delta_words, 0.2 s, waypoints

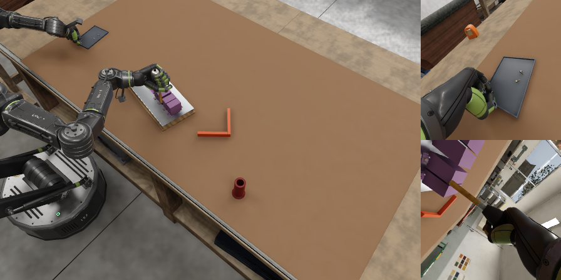R -146 897 809, 87 7 -49, 49 7 87, 0, tips 36 65 102, 20 36 70, 5 35 70, -9 31 65, -22 30 62. L -652 1103 1299, 19 98 10, 27 4 -96, 0, tips 17 -37 106, 18 -58 108, 6 -43 74, -10 -41 66, -22 -39 59. Base. Camera 1863, 0 84 54, 100 0 0

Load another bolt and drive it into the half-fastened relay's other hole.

R right 0 tipaway 0t497504498i502507486m499508489r498511490l500510489 L up 2 near 1 tipaway 0 open 1t500501501i500501500m500500500r500500499l500500500 B500500500
